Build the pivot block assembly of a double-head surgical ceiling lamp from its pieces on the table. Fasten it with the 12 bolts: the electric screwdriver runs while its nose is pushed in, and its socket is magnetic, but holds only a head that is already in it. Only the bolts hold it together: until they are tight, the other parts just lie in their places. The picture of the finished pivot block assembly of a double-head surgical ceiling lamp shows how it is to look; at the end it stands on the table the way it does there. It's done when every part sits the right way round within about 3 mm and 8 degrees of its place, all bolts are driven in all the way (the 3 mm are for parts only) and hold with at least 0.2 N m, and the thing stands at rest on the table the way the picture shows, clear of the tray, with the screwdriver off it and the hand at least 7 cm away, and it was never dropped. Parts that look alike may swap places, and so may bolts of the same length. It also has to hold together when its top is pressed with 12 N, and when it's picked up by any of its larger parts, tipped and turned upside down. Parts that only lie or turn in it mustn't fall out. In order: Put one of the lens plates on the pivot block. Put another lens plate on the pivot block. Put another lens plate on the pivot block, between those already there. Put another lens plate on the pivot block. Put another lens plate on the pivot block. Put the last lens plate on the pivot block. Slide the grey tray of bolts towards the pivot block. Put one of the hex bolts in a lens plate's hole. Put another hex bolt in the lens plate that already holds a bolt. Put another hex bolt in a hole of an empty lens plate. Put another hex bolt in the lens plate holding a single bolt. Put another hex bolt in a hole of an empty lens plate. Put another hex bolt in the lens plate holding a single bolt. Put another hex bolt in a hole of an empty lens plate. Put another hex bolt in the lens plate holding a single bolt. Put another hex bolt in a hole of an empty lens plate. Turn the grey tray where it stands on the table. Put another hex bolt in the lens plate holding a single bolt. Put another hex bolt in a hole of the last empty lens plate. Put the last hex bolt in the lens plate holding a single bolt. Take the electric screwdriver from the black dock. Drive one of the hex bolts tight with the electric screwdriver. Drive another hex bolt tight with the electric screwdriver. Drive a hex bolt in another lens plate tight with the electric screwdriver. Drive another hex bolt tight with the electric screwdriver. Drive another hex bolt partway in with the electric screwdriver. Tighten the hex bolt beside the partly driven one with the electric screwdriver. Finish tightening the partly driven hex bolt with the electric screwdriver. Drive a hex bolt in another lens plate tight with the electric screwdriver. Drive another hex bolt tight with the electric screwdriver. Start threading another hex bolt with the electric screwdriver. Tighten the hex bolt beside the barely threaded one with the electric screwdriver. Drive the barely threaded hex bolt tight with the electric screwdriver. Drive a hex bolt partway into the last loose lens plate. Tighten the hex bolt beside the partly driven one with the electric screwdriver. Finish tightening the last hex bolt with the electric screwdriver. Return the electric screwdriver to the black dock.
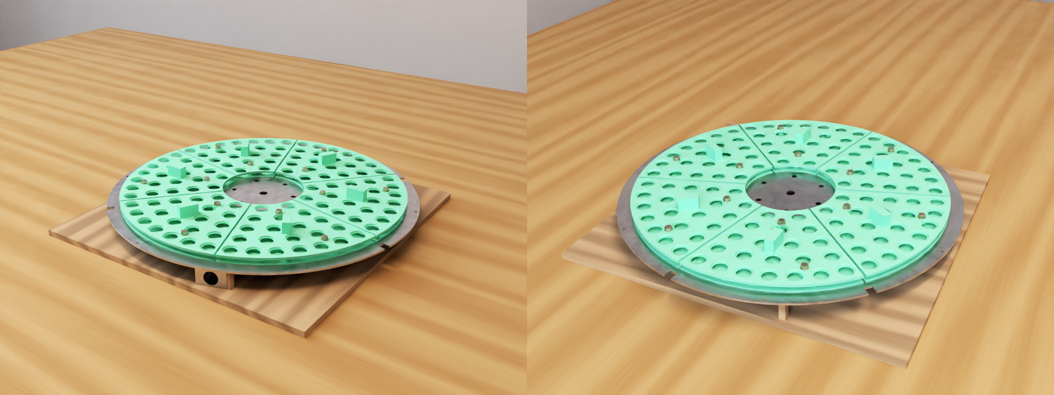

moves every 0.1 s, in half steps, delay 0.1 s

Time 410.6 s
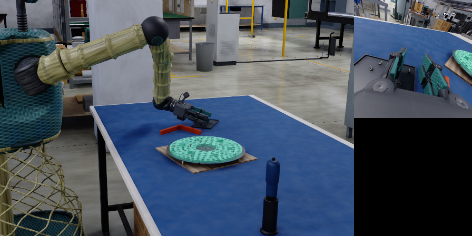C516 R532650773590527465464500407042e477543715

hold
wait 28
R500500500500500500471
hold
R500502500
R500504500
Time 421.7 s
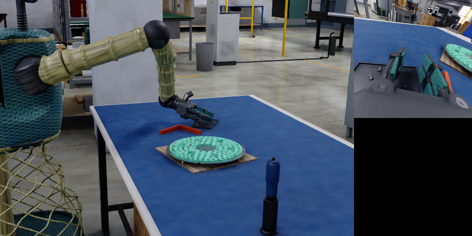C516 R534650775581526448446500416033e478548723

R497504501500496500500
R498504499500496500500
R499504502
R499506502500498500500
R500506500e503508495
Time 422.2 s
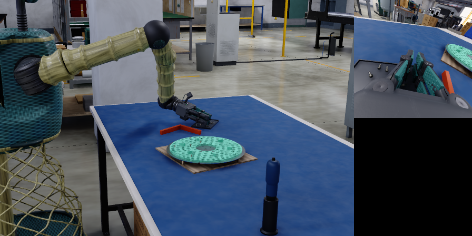C516 R534651775582527450448500415010e478548723

R500508500
R500508500
R500508500
hold
R498504499
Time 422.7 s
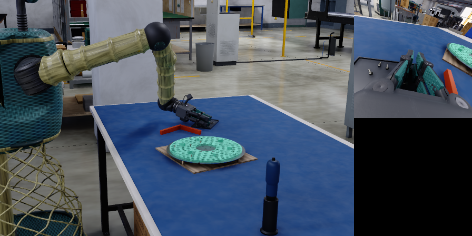C516 R534653775582527450448500415010e478550723

R497504501
R500500500
R500500500
hold
hold
hold
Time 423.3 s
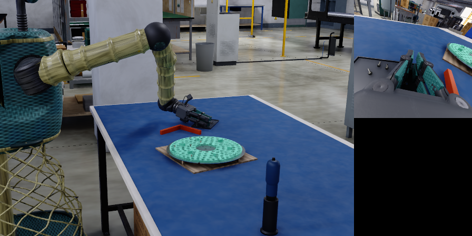C516 R534653775582526450448500415010e478549723

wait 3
R497500501500500500495
R497500501499500502495
R499500502499500502493
hold
R500498500
R500496500
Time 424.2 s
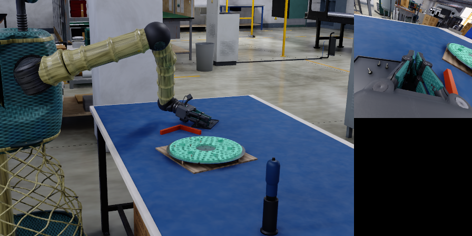C516 R534653775582527450448499415006e478549723

R500490500
R500486500
R500482500
R499478502
R501480503
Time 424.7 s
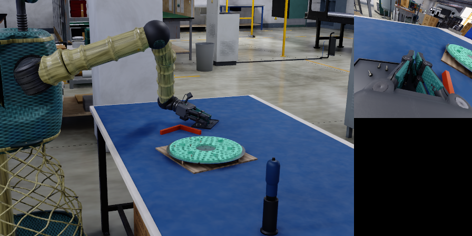C516 R534650775582527450448499415006e477546722

hold
R500498500
hold
hold
hold
hold
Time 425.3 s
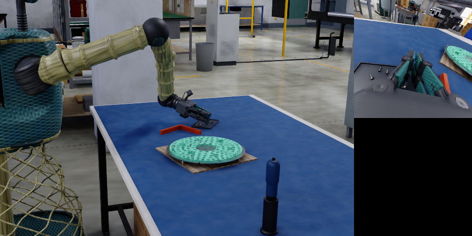C516 R534648775582527450448499415006e477545722

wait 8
R500496500
R500492500e501500491
R500486500
R500478500
R498470496502500501500
R497464489504500505500
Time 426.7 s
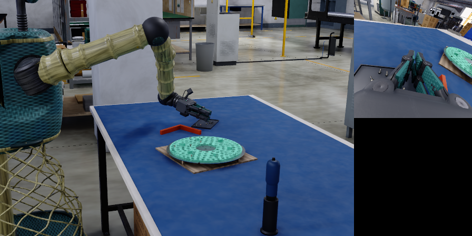C516 R534645775582527450448499414006e476542720

R496464475507500511500e490470441
R496464459511500518500
R496472440514500524500
R495476425519500532500e474476365
R496484410523500536500e459470354
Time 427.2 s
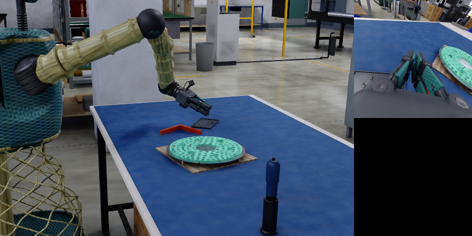C516 R533636764577544454448499414006e471534695

R496490396526500543500e440444368
R491494391529500547500e425430383
R489494392528502548500e426456376
R491498391528502548500
R494504390529500549500
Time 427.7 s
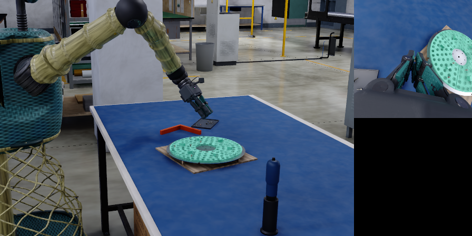C516 R531634736551580469448500414006e454524660

R494506390529500547500e448562354
R492504389527500546500
R491506388523500541500e452572391
R490506390519502534500
R486504393515502527500e455564421
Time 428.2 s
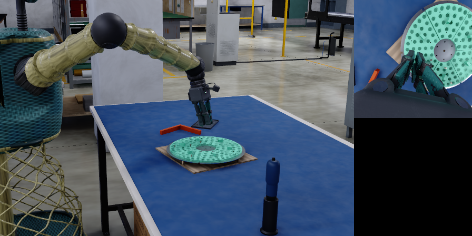C516 R529636706515599493449501414006e439541627

R483502393509500521500
R484504396505500515500
R485506406501500510500e457564443
R485510418
R487516430
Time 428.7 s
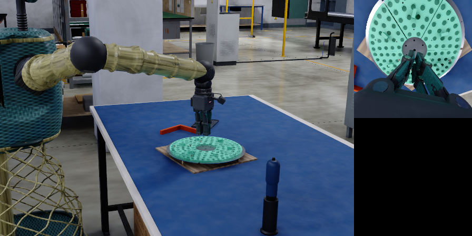C516 R525637680501600501449501414006e427558609

R491518448497500501500
R490522464
R494520478
R496520491
R498518499
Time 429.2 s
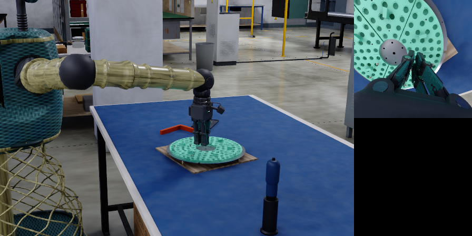C516 R523643668500600501449501414006e422564605

R498516503
R498508503
R499504502
hold
hold
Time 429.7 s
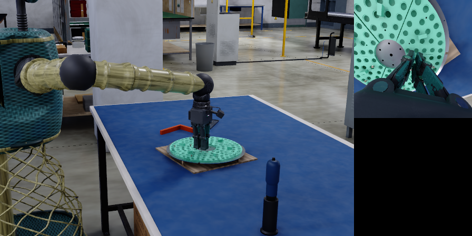C516 R523646668500600500448500414006e423564605

hold
hold
hold
hold
hold
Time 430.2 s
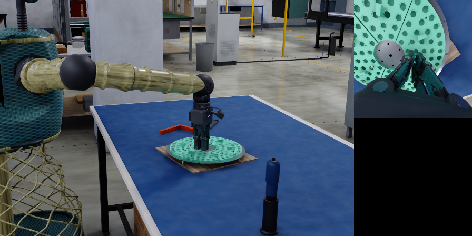C516 R523646668500600500448500414006e423565605

hold
hold
hold
hold
hold
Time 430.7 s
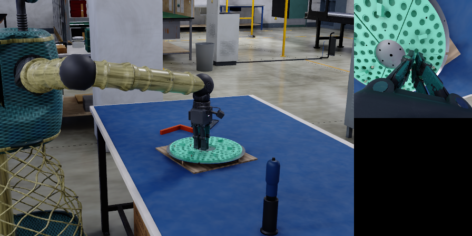C516 R523646668500600500449500414006e423565605

hold
hold
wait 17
R499500502
R497502501
R496502502
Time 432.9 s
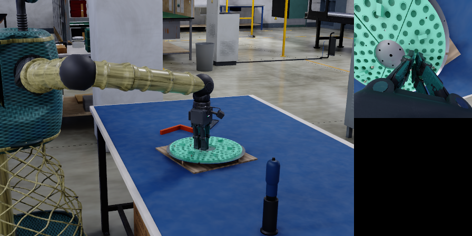C516 R523646668500600500448500414006e423565605

R498502503
R499504502
R499504502
R499504502
R499504502
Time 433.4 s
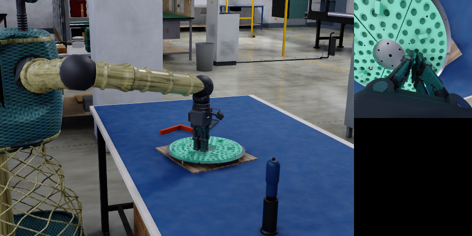C516 R522647669500600500448500414006e423565605

R499504502e501508498
R497504501
R498504499
R500502500
R499502502
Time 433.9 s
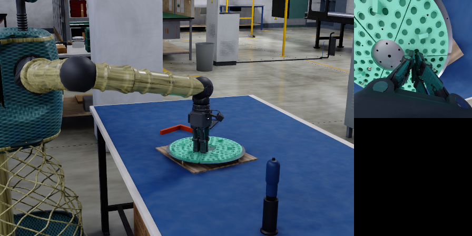C516 R522649668500600500448500414006e423566605

hold
hold
hold
hold
hold
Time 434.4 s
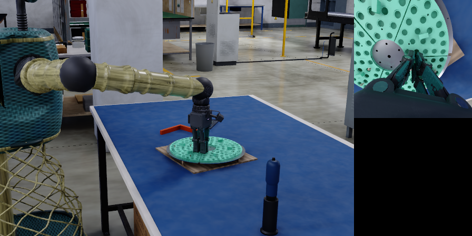C516 R522649668500600500448500414006e423566605

hold
hold
hold
hold
hold
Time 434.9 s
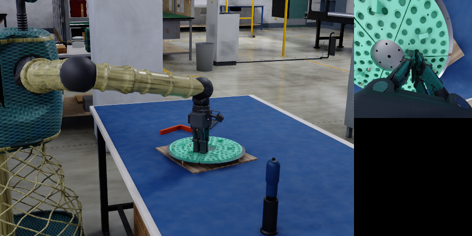C516 R522649668500600500448500414006e423566605

hold
R499498502500500500514
R499498502500500500507
hold
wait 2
R500496500
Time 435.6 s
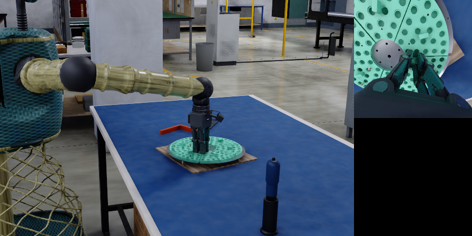C516 R522649669500600500448500414013e423566605

R500492500
R499486502
R498480503500500500513
R499476502
R499476502500500500517
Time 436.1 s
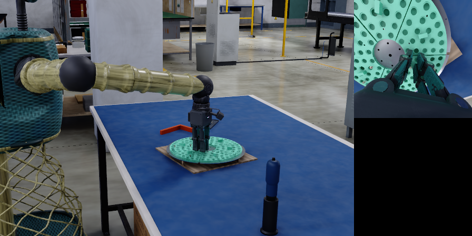C516 R522646669500600500448500414027e422566604

R499478502
R499482502
R500486500
R500490500
hold
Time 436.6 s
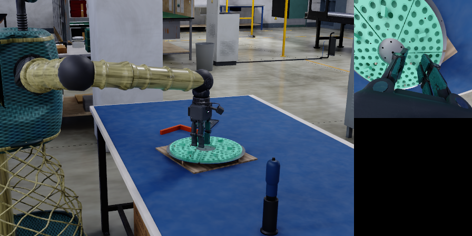C516 R522641668500600500448500414035e422565604

hold
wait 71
R499496502
hold
R500494504
R501494510
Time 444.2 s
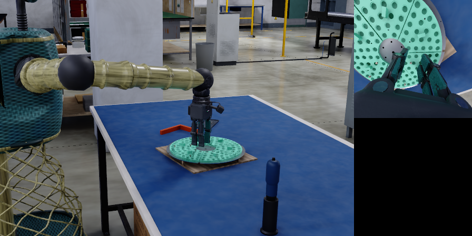C516 R522641669500600500448500414035e422565604

R504494521499498497500
R509494537498498496500
R511492553496496495500
R514492568495496493500
R516492581496496491504e539460544
